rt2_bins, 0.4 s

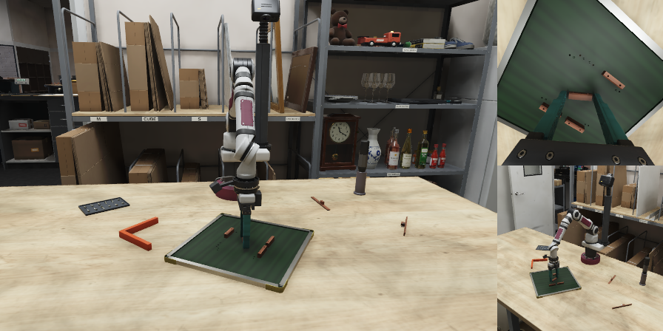R 435 -20 786, 0 -1 -100, -100 1 0, 53. Camera 1264 -126 1212, -96 13 -25, 13 99 2

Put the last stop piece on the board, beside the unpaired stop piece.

0 128 125 142 176 138 131 60
